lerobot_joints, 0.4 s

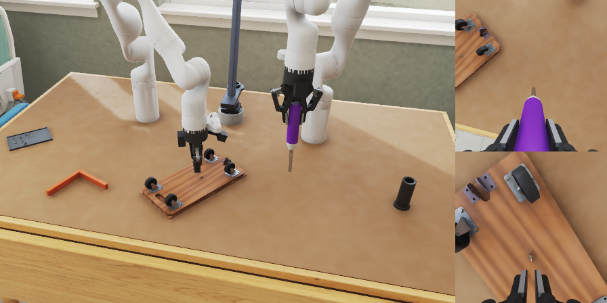R joints 17 45 -38 99 35 49 40, 415 -20 73, 0 0 -100, 93 37 0, 9. L joints -34 20 -60 95 18 75 136, 435 264 297, 0 0 -100, -27 96 0, 36. Camera 1430 303 868, -80 -18 -57, -22 98 0
{"right_j1.pos": 17.3, "right_j2.pos": 45.1, "right_j3.pos": -37.9, "right_j4.pos": 98.8, "right_j5.pos": 35.3, "right_j6.pos": 48.6, "right_j7.pos": 40.3, "right_grip.pos": 10, "left_j1.pos": -34.5, "left_j2.pos": 20.2, "left_j3.pos": -60.1, "left_j4.pos": 94.8, "left_j5.pos": 17.8, "left_j6.pos": 75.4, "left_j7.pos": 135.6, "left_grip.pos": 42}

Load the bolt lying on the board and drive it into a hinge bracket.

{"right_j1.pos": 17.3, "right_j2.pos": 46.6, "right_j3.pos": -38.2, "right_j4.pos": 98.8, "right_j5.pos": 37.1, "right_j6.pos": 47.9, "right_j7.pos": 43.3, "right_grip.pos": 11, "left_j1.pos": -34.5, "left_j2.pos": 20.1, "left_j3.pos": -60.1, "left_j4.pos": 94.7, "left_j5.pos": 17.8, "left_j6.pos": 75.5, "left_j7.pos": 135.6, "left_grip.pos": 31}
